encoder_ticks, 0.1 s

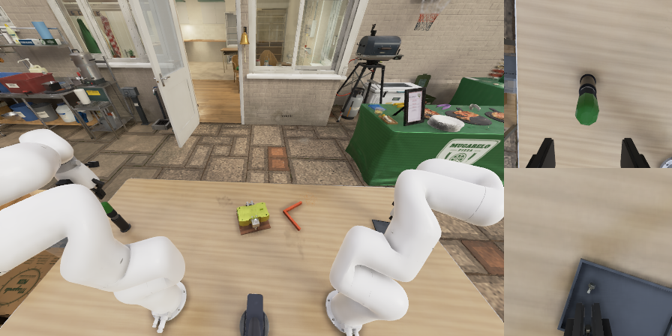R joints -26 30 -20 111 5 46 123, 416 -706 41, -15 -2 -99, -17 99 1, 6. L joints -22 -6 -28 114 -3 71 -42, 339 683 281, 0 1 -100, 12 -99 -1, 60. Camera -76 4 816, 75 4 -66, 5 -100 0
1754,2384,1819,3316,2103,2568,3448,6,1793,1979,1733,3345,2011,2857,1568,60

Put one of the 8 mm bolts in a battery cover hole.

1746,2344,1842,3325,2100,2619,3360,0,1793,1979,1733,3345,2011,2857,1569,60
